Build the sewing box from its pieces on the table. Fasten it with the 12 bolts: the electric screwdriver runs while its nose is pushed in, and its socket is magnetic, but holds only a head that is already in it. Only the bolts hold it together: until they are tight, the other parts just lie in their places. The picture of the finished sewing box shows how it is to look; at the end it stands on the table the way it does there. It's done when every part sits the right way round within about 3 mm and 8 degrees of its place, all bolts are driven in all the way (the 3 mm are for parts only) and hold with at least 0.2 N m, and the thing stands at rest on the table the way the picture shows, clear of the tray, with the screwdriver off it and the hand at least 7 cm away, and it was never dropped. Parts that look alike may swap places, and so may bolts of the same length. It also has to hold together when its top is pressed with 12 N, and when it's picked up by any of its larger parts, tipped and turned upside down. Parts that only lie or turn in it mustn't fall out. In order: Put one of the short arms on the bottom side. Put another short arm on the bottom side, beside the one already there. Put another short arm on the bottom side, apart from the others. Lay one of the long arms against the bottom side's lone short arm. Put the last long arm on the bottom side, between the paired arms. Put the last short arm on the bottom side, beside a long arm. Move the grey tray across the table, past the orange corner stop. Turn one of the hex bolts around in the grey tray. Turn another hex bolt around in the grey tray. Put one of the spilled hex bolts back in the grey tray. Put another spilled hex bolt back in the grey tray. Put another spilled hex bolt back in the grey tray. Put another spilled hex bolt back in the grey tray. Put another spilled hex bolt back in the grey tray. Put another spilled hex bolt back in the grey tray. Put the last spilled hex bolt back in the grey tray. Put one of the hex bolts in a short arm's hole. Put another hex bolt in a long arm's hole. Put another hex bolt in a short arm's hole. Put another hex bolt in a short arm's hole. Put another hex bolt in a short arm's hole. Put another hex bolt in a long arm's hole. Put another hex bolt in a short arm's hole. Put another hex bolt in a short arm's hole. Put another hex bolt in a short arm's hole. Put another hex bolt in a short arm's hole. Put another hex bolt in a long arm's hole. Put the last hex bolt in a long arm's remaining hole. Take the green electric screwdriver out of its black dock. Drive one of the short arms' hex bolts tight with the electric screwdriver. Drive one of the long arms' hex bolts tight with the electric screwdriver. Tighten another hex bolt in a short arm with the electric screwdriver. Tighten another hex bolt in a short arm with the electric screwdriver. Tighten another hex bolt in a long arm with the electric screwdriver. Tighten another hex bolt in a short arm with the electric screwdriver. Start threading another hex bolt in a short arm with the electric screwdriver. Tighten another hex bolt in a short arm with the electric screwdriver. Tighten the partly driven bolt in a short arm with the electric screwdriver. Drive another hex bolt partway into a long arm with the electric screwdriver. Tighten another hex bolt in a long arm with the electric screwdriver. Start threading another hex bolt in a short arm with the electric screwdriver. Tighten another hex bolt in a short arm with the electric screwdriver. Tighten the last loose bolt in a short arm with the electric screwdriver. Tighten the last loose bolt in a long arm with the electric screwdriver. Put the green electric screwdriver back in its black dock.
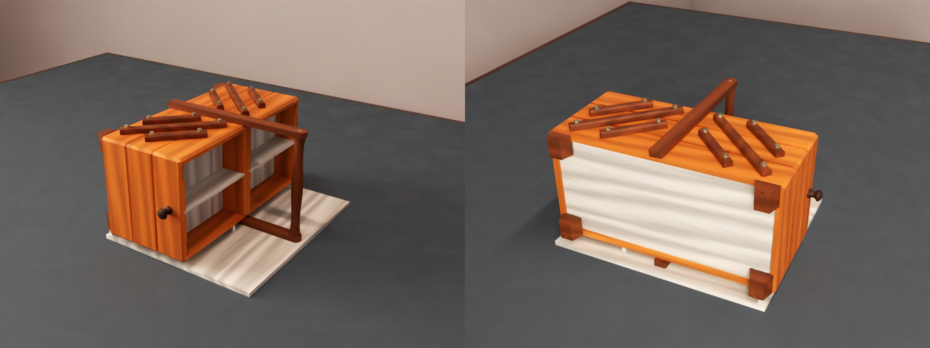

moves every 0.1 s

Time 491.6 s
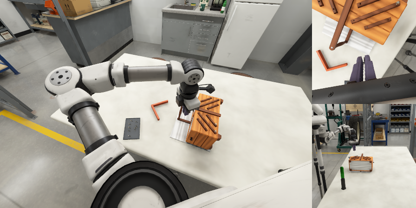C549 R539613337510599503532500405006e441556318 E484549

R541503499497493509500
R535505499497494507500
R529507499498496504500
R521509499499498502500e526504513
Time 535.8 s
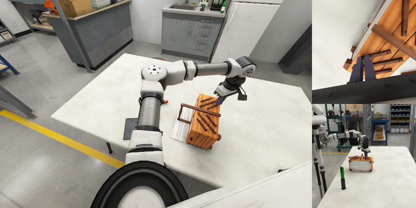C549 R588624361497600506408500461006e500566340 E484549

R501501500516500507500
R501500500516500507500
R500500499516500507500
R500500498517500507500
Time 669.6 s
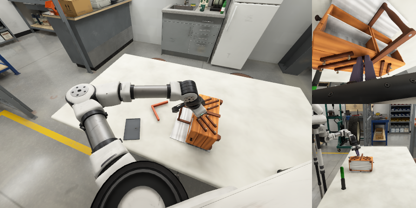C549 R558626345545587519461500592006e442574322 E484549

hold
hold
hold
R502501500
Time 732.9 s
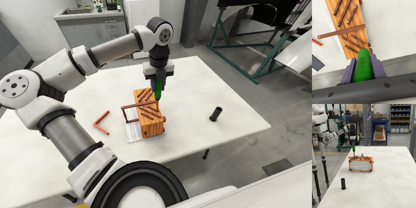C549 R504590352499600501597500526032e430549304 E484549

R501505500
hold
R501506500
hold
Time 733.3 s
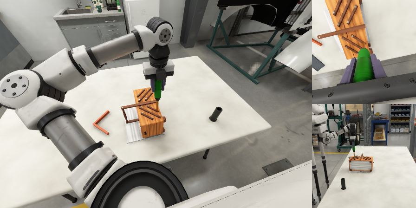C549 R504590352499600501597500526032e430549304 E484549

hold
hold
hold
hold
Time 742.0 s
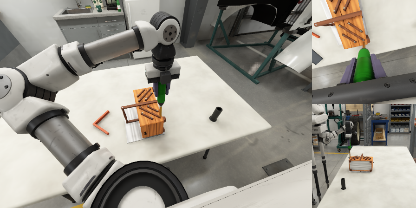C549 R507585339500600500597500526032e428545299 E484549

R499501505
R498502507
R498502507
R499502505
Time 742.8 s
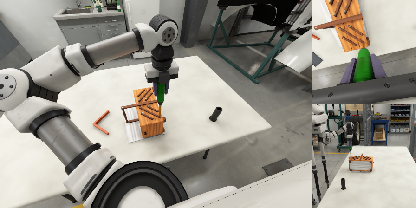C549 R506587342500600500597500526032e428546300 E484549

hold
hold
hold
hold
R499499500
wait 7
R500500500
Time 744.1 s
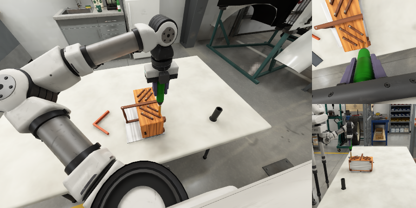C549 R506587342500600500597500526032e428546300 E484549

R500501499
hold
R500501499
R501502499
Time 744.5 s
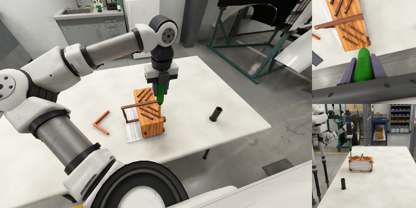C549 R506587342500600500597500526032e428546300 E484549

R501503499
R501504500
R500504500
hold
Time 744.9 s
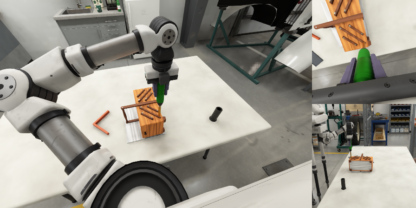C549 R506588342500600500597500526032e428546300 E484549

hold
hold
hold
hold
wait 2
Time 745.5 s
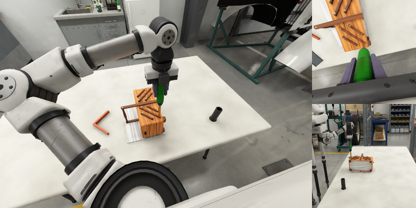C549 R506588342500600500597500526032e428546300 E484549

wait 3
R501503500
hold
R501504500
R500504500
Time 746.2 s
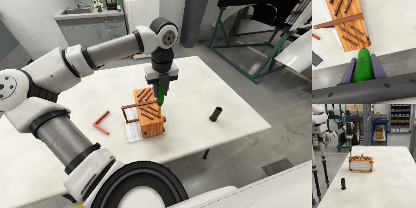C549 R506588342500600500597500526032e428546301 E484549

hold
hold
R501503500
hold
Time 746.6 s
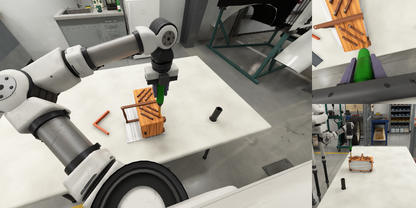C549 R506589342500600500597500526032e428547300 E484549

hold
hold
hold
hold
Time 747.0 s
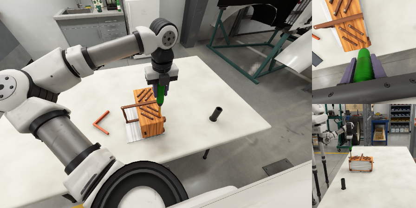C549 R506589342500600500597500526032e428547300 E484549

hold
hold
hold
hold
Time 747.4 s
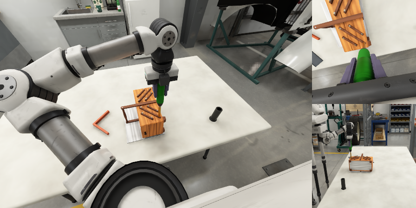C549 R506589342500600500597500526032e428547300 E484549

hold
hold
hold
hold
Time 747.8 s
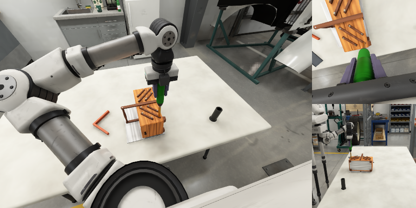C549 R506589342500600500597500526032e428547300 E484549

hold
R501503500
R501504500
R501505500
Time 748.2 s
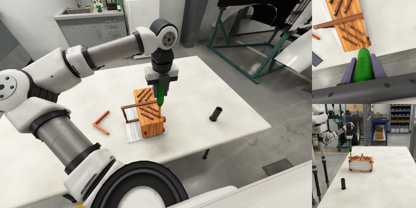C549 R506589342499600500597501526032e428547301 E484549

hold
hold
R500504500
R500505500
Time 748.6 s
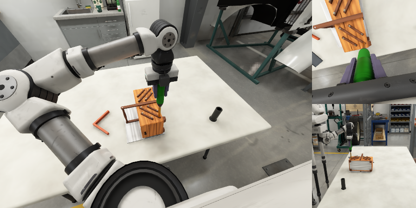C549 R506589342500600500597500526032e428547301 E484549

hold
hold
R501504500
R501505500
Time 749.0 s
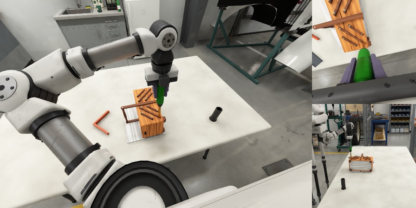C549 R506590342500600500597500526032e428547300 E484549

hold
hold
hold
R501505500
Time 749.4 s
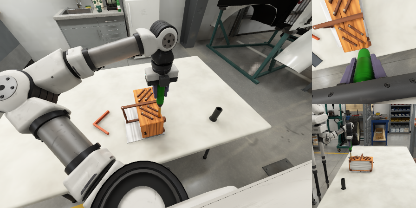C549 R506590342499600500597500526032e428547301 E484549

hold
hold
R500505500
hold
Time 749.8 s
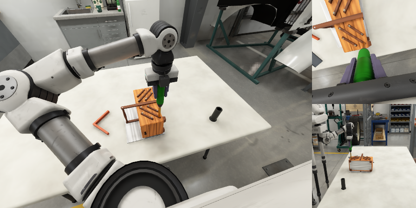C549 R506590342500600500597500526032e428547301 E484549

hold
R501505500
hold
R501505500
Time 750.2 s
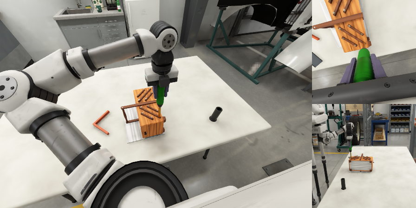C549 R506590342500600500597500526032e428547301 E484549

hold
R501506500
hold
R501505501
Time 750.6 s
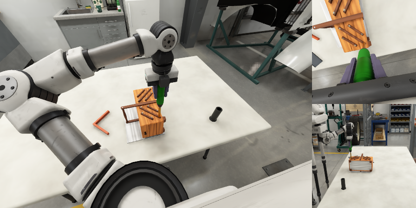C549 R506590342499600500597500526032e428547301 E484549

hold
hold
hold
hold
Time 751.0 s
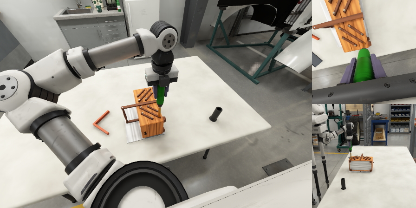C549 R506590342499600500597501526032e428547301 E484549

R500506500
hold
R501505500
hold
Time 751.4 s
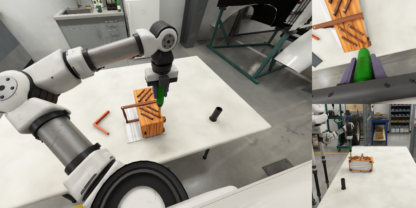C549 R506590342500600500597500526032e428547301 E484549

hold
hold
hold
Re507450473
hold
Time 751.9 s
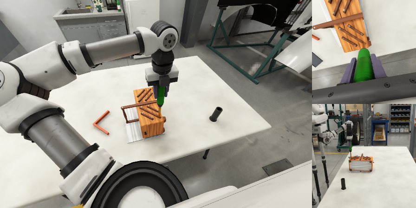C549 R506590342500600500597500526032e429541297 E484549

R501502500e503481488
R501499500e498509504
R500494501e496516507
R500489500e495517508
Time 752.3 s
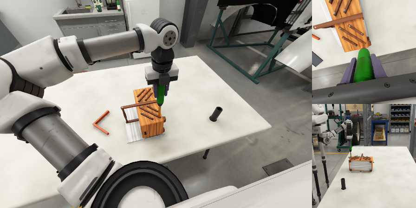C549 R506589342499600500597501526032e430537295 E484549

R500487500e497514508
R499488499e498509505
R496492497
R492494495
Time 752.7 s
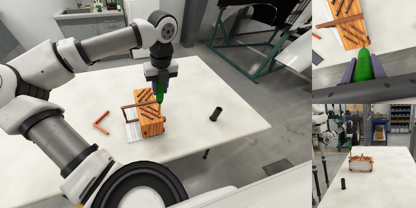C549 R505584341500600500597500526032e428541297 E484549

R486496493
R483498492
R484500492
R487500493
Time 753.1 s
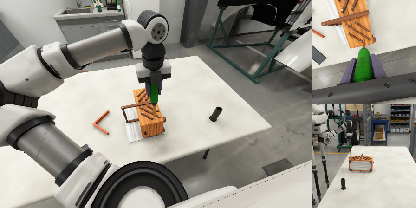C549 R499584338501600500597499526032e424543291 E484549

R492501495
R496501497
hold
R499500499
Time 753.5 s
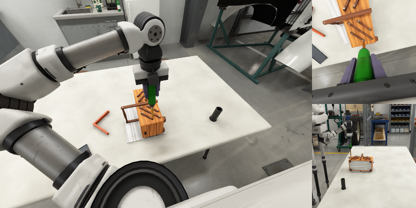C549 R497584337500600500597500526032e423543289 E484549

hold
hold
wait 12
R500499501
R499500504
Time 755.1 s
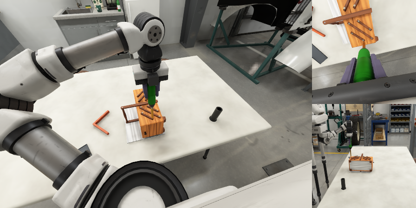C549 R497585337500600500597500526032e423544289 E484549

R498501507
R497502507
R498503505
R499503503
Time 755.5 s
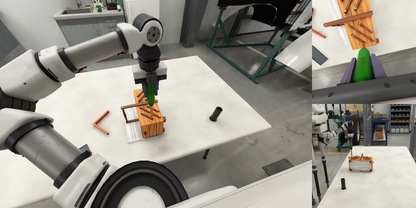C549 R496586340500600500597500526032e423544290 E484549

R500503501
hold
hold
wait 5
R499499499
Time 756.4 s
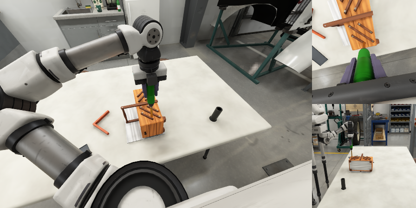C549 R496587340500600500597500526032e423545290 E484549

hold
hold
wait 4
R500500500
hold
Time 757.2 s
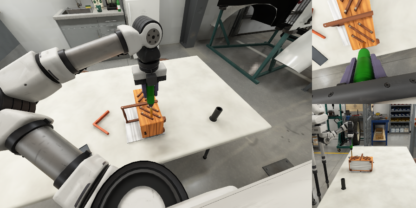C549 R496587340500600500597500526032e422545290 E484549

R500501499
hold
R500502499
R500503500
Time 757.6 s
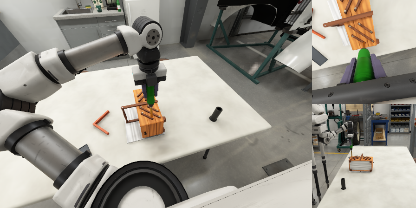C549 R496587340500600500597499526032e422545290 E484549

R500504500
R500504500
hold
hold
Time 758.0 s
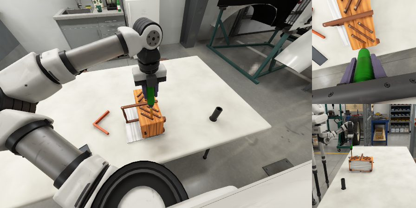C549 R496588339500600500597500526032e422545290 E484549

hold
hold
hold
hold
hold
